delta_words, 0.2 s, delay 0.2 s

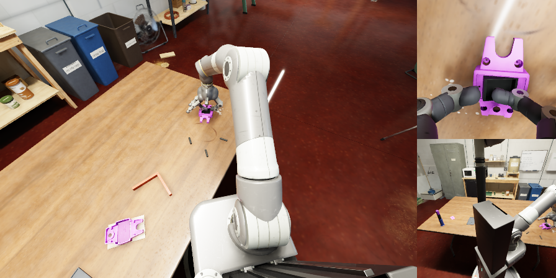R 5 743 724, 6 100 -1, -99 6 11, 15, tips 0 -20 158, 30 123 158, 0 18 160, -30 121 161. Base. Camera 778, 0 82 57, 100 0 0

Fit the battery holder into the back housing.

R down 7 tipaway 0 open 1t500500500i500501499m500500500r500505496 B500500500
